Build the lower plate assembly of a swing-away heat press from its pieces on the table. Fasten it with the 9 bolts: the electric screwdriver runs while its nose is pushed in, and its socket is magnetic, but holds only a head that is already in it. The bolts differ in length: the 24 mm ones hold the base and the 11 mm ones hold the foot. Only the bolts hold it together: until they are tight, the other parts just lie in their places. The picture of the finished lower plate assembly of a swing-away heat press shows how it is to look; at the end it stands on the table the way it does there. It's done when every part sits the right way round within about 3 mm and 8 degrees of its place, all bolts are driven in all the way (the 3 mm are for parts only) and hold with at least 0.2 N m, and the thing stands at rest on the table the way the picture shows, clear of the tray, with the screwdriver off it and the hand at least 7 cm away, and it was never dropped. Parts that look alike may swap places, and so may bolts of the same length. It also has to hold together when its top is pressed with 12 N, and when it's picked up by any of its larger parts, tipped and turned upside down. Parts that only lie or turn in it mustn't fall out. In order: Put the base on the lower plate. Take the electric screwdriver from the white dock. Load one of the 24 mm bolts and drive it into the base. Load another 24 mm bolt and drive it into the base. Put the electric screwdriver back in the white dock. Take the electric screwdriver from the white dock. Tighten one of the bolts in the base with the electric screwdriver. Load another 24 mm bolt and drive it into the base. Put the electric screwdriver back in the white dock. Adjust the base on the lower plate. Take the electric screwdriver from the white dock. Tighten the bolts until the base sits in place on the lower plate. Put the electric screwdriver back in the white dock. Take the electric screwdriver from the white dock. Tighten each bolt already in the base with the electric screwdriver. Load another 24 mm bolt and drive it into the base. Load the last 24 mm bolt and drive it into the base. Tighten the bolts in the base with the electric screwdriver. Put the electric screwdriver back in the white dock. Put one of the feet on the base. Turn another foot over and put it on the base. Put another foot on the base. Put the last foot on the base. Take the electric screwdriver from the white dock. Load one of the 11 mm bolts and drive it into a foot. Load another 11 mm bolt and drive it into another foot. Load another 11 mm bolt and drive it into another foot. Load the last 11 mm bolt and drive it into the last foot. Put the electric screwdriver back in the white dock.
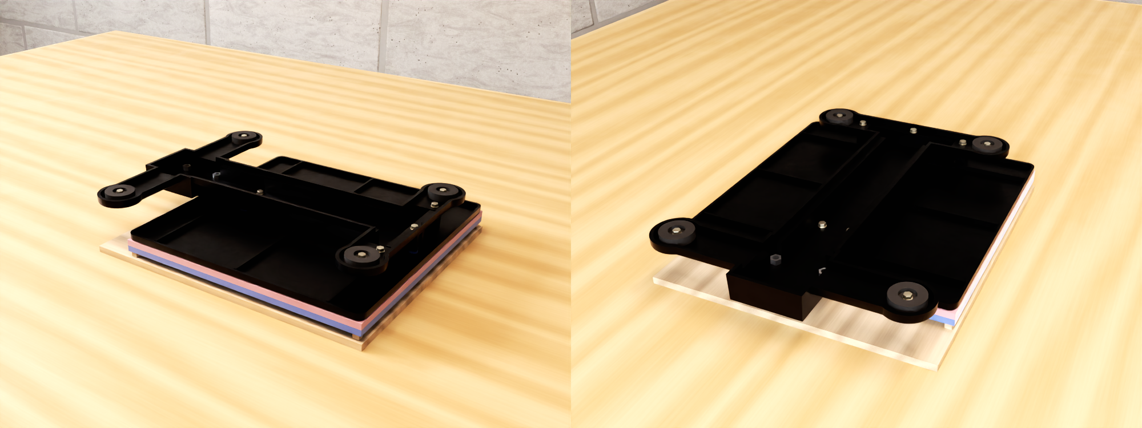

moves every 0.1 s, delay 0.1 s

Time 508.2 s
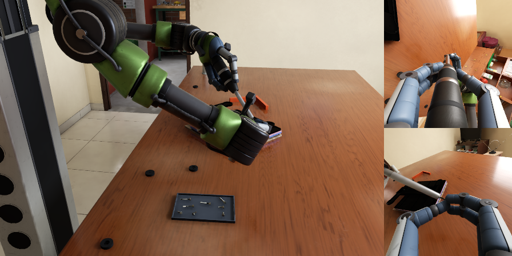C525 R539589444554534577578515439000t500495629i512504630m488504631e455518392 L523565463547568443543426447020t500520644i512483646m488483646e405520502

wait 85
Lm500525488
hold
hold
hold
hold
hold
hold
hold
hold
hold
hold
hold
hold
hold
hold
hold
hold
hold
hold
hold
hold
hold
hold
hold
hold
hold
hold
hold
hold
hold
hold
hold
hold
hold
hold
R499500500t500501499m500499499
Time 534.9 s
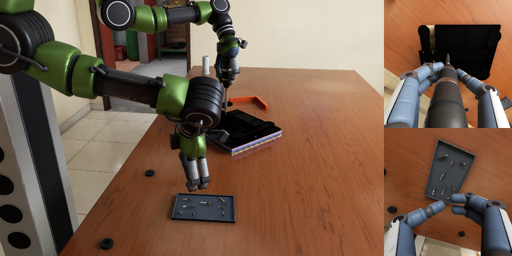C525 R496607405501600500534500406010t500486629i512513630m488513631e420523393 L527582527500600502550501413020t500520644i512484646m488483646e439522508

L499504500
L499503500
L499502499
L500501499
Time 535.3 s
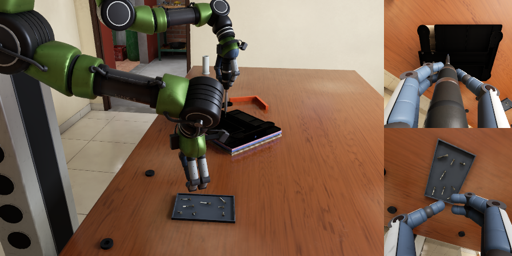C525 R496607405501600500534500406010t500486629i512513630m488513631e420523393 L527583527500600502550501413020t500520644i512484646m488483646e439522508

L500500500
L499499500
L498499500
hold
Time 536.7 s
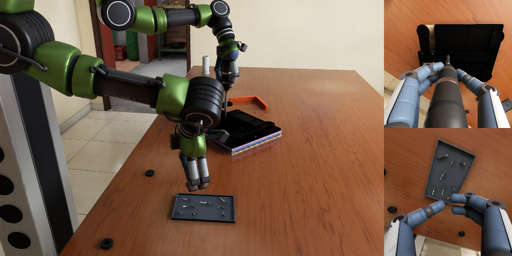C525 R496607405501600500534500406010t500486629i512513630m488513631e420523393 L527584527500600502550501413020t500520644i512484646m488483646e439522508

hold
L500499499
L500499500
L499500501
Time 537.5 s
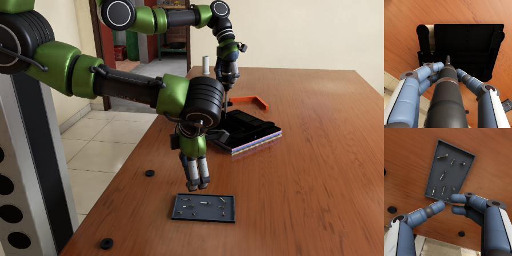C525 R496607405501600500534500406010t500486629i512513630m488513631e420523393 L527585527500600501550501413020t500520644i512484646m488483646e439522508

L499501499
L499501499
L498501499
L498501500
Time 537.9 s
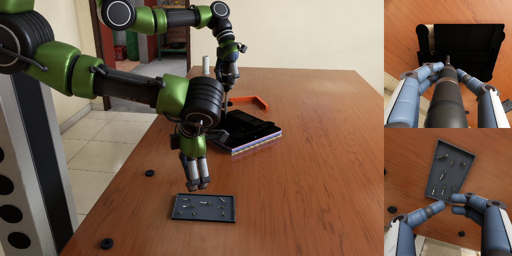C525 R496607405501600500534500406010t500486629i512513630m488513631e420523393 L527586527500600501550501413020t500520644i512484646m488483646e439522508

hold
hold
hold
hold
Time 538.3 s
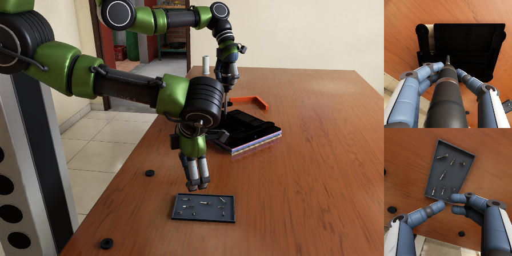C525 R496607405501600500534500406010t500486629i512513630m488513631e420523393 L527586527500600501550501413020t500520644i512484646m488483646e439522508

hold
hold
hold
hold
hold
hold
hold
hold
hold
hold
hold
hold
hold
hold
hold
hold
hold
hold
hold
hold
hold
hold
hold
hold
hold
Lt500470485
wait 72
Lm500526488
hold
hold
hold
hold
hold
hold
hold
hold
hold
hold
hold
hold
hold
hold
hold
hold
hold
hold
hold
hold
hold
hold
hold
hold
hold
hold
hold
hold
hold
hold
hold
hold
hold
hold
hold
hold
hold
hold
hold
hold
hold
hold
hold
hold
hold
hold
hold
hold
hold
hold
hold
L499500499
L499502499
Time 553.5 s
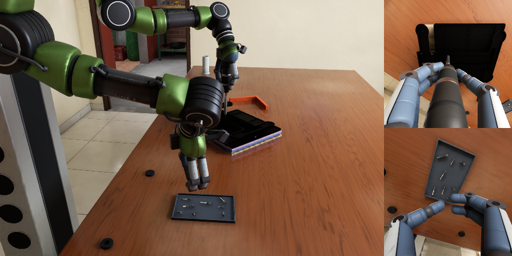C525 R496607405501600500534500406010t500486629i512513630m488513631e420523393 L527586527500600501550501413020t500520644i512484646m488483646e439522508

L499504499
L499505500
L498505500
L498505500
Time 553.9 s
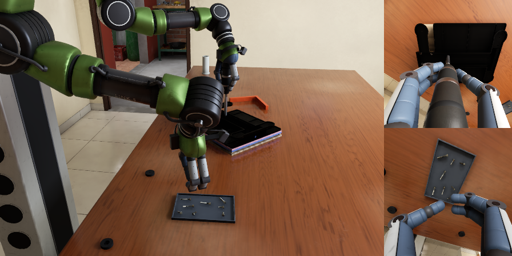C525 R496607405501600500534500406010t500486629i512513630m488513631e420523393 L527588527500600502549501413020t500520644i512484646m488483646e439522508

L498505499
L498506499
L498506499
hold
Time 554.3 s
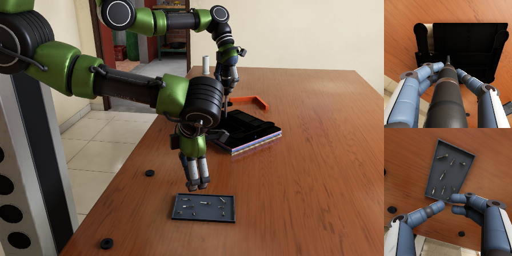C525 R496607405501600500534500406010t500486629i512513630m488513631e420523393 L527589527501600502550501413020t500520644i512484646m488483646e439522508

L498503500
hold
hold
L498503500
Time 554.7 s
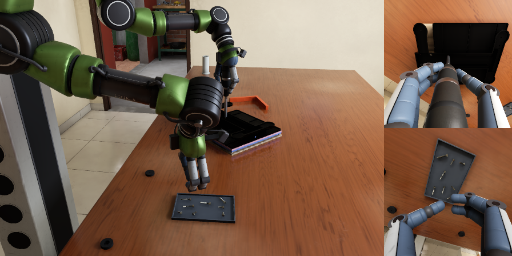C525 R496607405501600500534500406010t500486629i512513630m488513631e421523393 L527590527501600502550501413020t500520644i512484646m488483646e439522508

hold
hold
hold
L498503500
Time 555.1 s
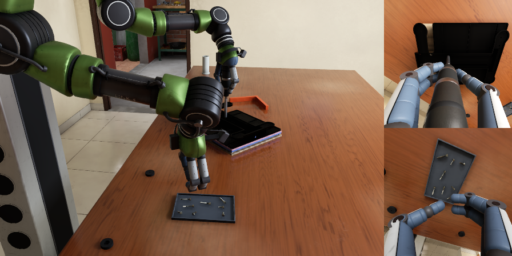C525 R496607405501600500534500406010t500486629i512513630m488513631e420523393 L527590527501600502550501413020t500520644i512484646m488483646e439522508

hold
hold
L498503500
hold
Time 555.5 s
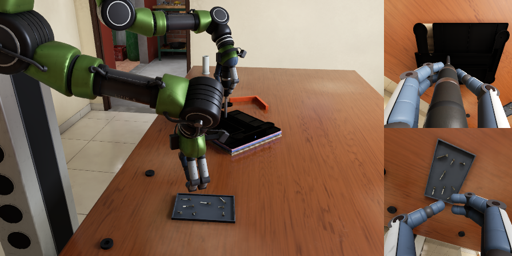C525 R496607405501600500534500406010t500486629i512513630m488513631e420523393 L527590527501600502550501413020t500520644i512484645m488483646e439522508

L498503499
hold
L498504499
hold
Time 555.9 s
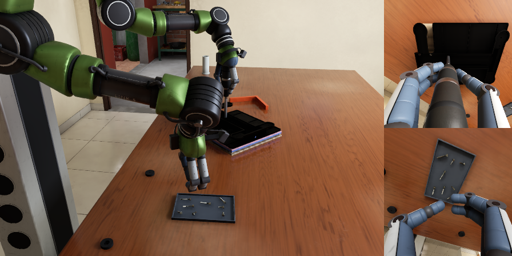C525 R496607405501600500534500406010t500486629i512513630m488513631e420523393 L527590527501600502550501413020t500520644i512484645m488483646e439522508

L498503500
hold
L498503500
hold
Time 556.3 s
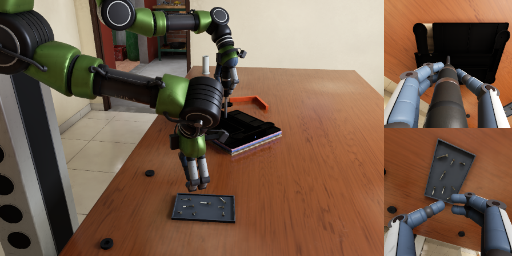C525 R496607405501600500534500406010t500486629i512513630m488513631e420523393 L527590527501600502550501413020t500520644i512484645m488483646e439522508

hold
L498504500
hold
hold
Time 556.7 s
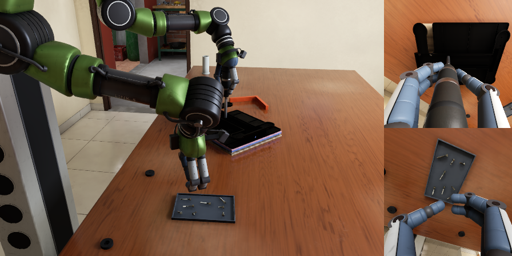C525 R496607405501600500534500406010t500486629i512513630m488513631e420523393 L527590527501600502550501413020t500520644i512484645m488483646e439522508

hold
hold
hold
hold
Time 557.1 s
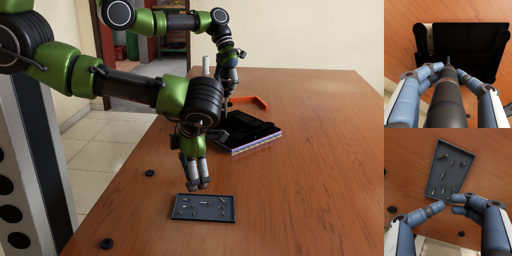C525 R496607405501600500534500406010t500486629i512513630m488513631e420523393 L527591527501600502550501413020t500520644i512484645m488483646e439522508

hold
hold
hold
hold
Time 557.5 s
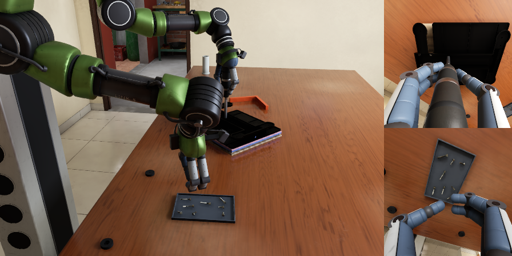C525 R496607405501600500534500406010t500486629i512513630m488513631e420523393 L527591527501600502550501413020t500520644i512484645m488483646e439522508

hold
hold
hold
hold
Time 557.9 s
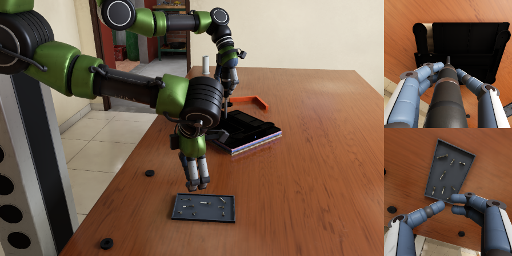C525 R496607405501600500534500406010t500486629i512513630m488513631e420523393 L527591527501600502550501413020t500520644i512484645m488483646e439522508

hold
hold
hold
hold
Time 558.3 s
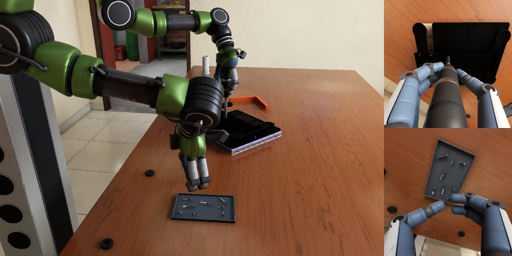C525 R496607405501600500534500406010t500486629i512513630m488513631e420523393 L527591527501600502550501413020t500520644i512484645m488483646e439522508

hold
hold
Li500521491
hold
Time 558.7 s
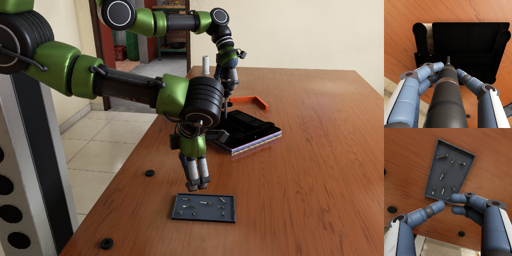C525 R496607405501600500534500406010t500486629i512513630m488513631e420523393 L527591527501600502550501413020t500520644i512484645m488483646e439522508

hold
hold
hold
hold
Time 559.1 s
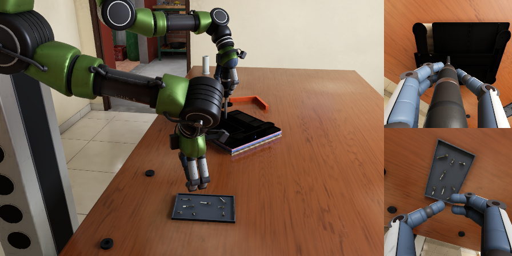C525 R496607405501600500534500406010t500486629i512513630m488513631e420523393 L527591527501600502550501413020t500520644i512484646m488483646e439522508

hold
hold
hold
hold
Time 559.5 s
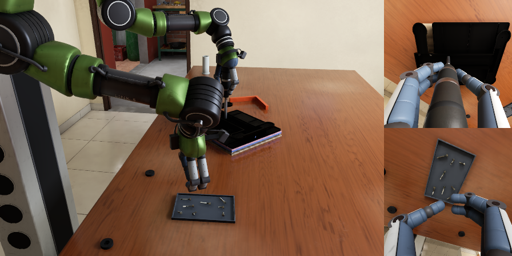C525 R496607405501600500534500406010t500486629i512513630m488513631e420523393 L527591527501600502550501413020t500520644i512484646m488483646e439522508

hold
hold
hold
hold
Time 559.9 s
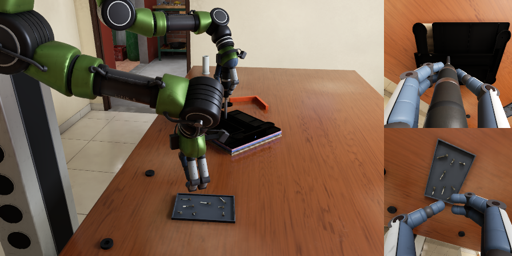C525 R496607405501600500534500406010t500486629i512513630m488513631e420523393 L527591527501600502550501413020t500520644i512484646m488483646e439522508

L498500499
L499498500
L499493500
L499487500
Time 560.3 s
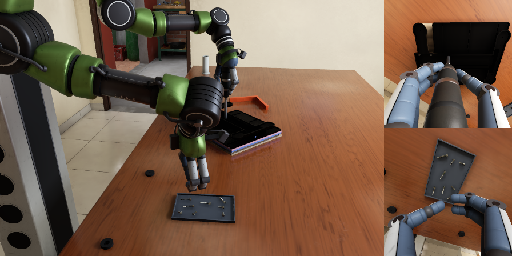C525 R496607405501600500534500406010t500486629i512513630m488513631e420523393 L527590527501600502550501413020t500520644i512484646m488483646e439522508

L499478500
L499472500
L499475500
L499481499
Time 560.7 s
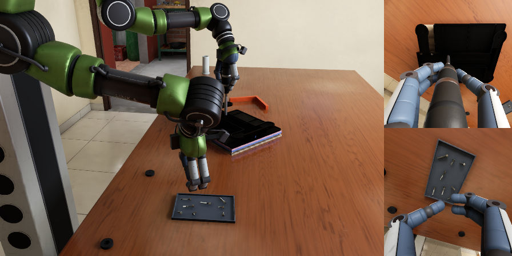C525 R496607405500600500534500406010t500486629i512513630m488513631e420523393 L527585527500600502550501413020t500520644i512484646m488483646e439522508

L500488499
hold
L500496500
hold
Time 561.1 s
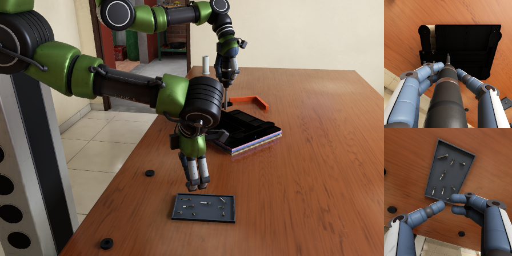C525 R496607405500600500534500406010t500486629i512513630m488513631e420523393 L527581527500600502550501413020t500520644i512484646m488483646e439522508

hold
hold
Lt500469484
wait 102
Lm500526487
hold
hold
hold
hold
hold
hold
hold
hold
hold
hold
hold
hold
hold
hold
hold
hold
hold
hold
hold
hold
hold
hold
hold
hold
hold
hold
hold
hold
hold
hold
hold
hold
hold
hold
hold
hold
hold
hold
hold
hold
hold
hold
hold
hold
hold
hold
hold
hold
hold
hold
hold
hold
hold
hold
hold
hold
hold
hold
hold
hold
hold
hold
hold
hold
hold
hold
hold
hold
hold
hold
hold
hold
hold
hold
hold
hold
hold
hold
hold
hold
hold
Li500520492
hold
hold
hold
Li500521491
hold
hold
hold
hold
hold
hold
hold
hold
hold
hold
hold
hold
hold
hold
hold
hold
hold
hold
hold
hold
hold
hold
hold
hold
hold
hold
hold
hold
hold
hold
hold
hold
hold
hold
hold
hold
hold
R499500500500501500500
R499500500499503500500 L499495499
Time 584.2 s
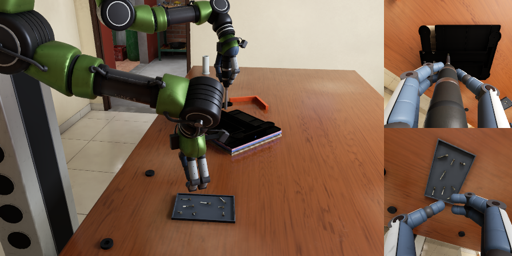C525 R496607405501600500534500406010t500486629i512513630m488513631e420523393 L527581527500600502550501413020t500520644i512484646m488483646e439522508

R499501501497508500500 L498491498500501499500
R498503502496513500500 L498487497501504498500
R497505503495520500500 L497483493504509496500
R496507503494527499500 L497480489507515493500
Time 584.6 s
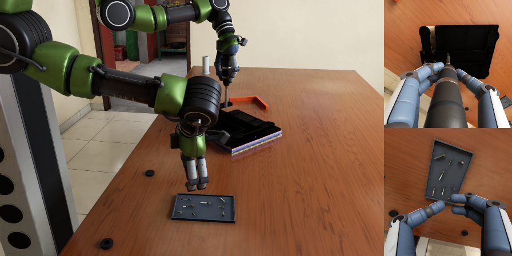C525 R496608406500600496523496403010t500486629i512513630m488513631e419523393 L527578526502600503547501411020t500520644i512484646m488483646e438522507

R496508504493533499500 L496479483511523489500
R495509504494537499500 L495480478514531486500
R495509505496540499500 L494482473516537484500
R495510505499540498500 L493484471517542482500
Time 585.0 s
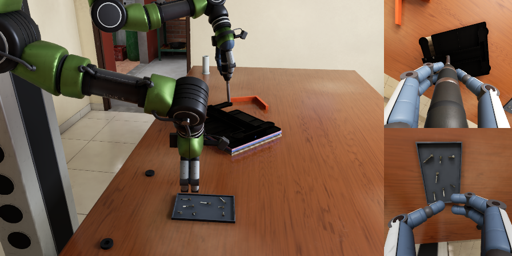C525 R495611407497599489486489402010t500486629i512513630m488513631e413522392 L526573521517598513520510403020t500520644i512484646m488483646e431523504

R495510505501539498500 L493485469518545482500
R496512504502535498500 L493485468518546482500
R496514503502530498500 L493485468517547483500
R497516502502523498500 L493485468516547483500
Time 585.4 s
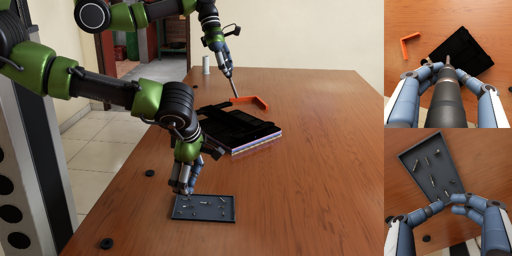C525 R494615408495600492449490415010t500486629i512513630m488513631e409522391 L525568511543589517477529407020t500520644i512484646m488483646e421523502

R497517501502516498500 L493484468516548484500
R498516501501510499500 L493484468516548485500
R498514500 L494484469515549485500
R499511500 L494484469515549486500
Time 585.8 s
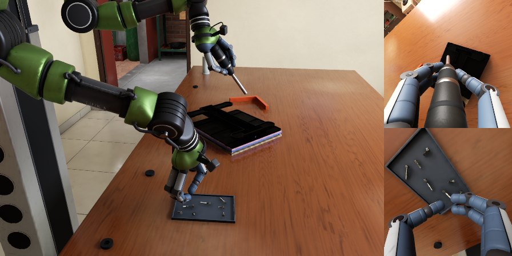C525 R493620409495600494437492423010t500486629i512513630m488513631e409522391 L524563501563578503442550436020t500520644i512484646m488483645e414522502

R499507500 L495484468514550486500
L495483467514550486500
L495484467514550487500
L495483467514550487500
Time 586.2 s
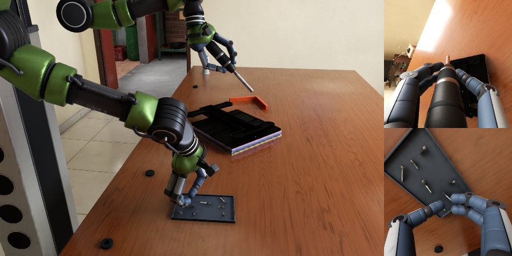C525 R493622409495600494437492423010t500486629i512513630m488513631e410522391 L524558491569569478428567481020t500520644i512484646m488483645e412522502

L496484468513549488500
L496484469513549489500
L497485471512546490500
L497486474511541491500
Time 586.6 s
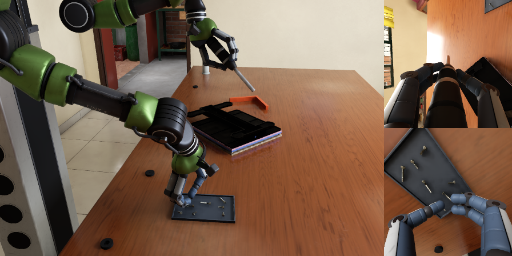C525 R493622409495600494437492423010t500486629i512513630m488513631e410522391 L523554480559566454439574527020t500520644i512484646m488483645e416522503

R499500500 L497488479509533493500
L497491485506524495500
L498494490504516497500
hold
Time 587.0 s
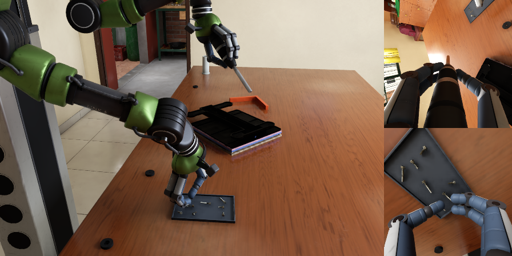C525 R493622409495600494437492423010t500486629i512513630m488513631e410522391 L522551475547566442455575549020t500520644i512484646m488483645e420523503

hold
L499498499
Lm500525488
hold
hold
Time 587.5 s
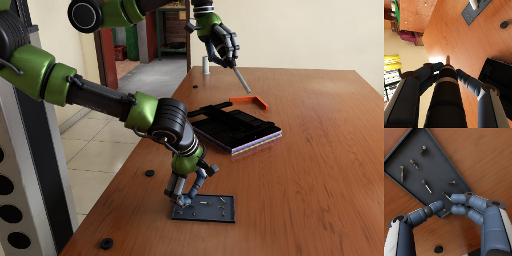C525 R493622409495600494437492423010t500486629i512513630m488513631e410522391 L522551474546567441457574551020t500520644i512484646m488483645e421523503

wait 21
R500500500
R500502500
R500505500
R500506500
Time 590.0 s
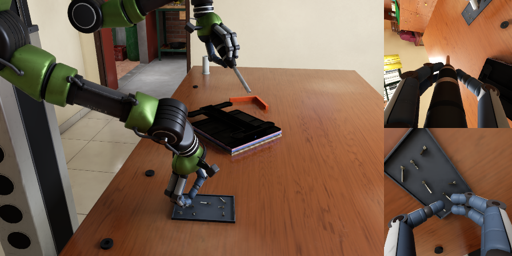C525 R493623409495600494437492423010t500486629i512513630m488513631e411522391 L522551474546567441457575551020t500520644i512484646m488483645e421523503

R499507500501501500500
R499507500
R499506500
R499504500
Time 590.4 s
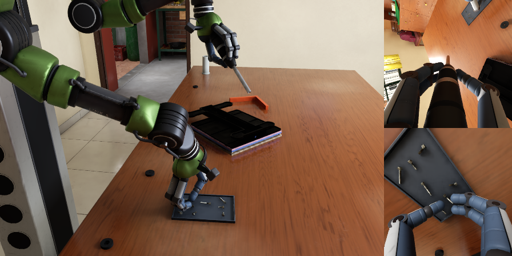C525 R493625409495600495436493424010t500486629i512513630m488513631e412522391 L522551474546567441457574551020t500520644i512484646m488483645e421523503

R499503500
R499502500
R500503500
hold
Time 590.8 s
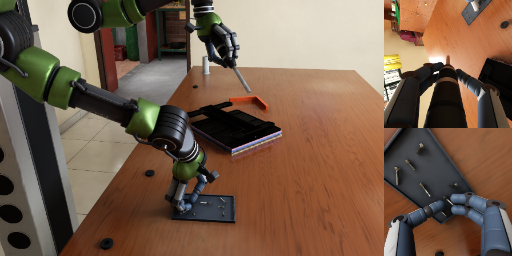C525 R493626409495600495436493424010t500486629i512513630m488513631e413522391 L522551474546567441457575551020t500520644i512484646m488483645e421523503

R499503500
hold
R499499500m500501500
hold
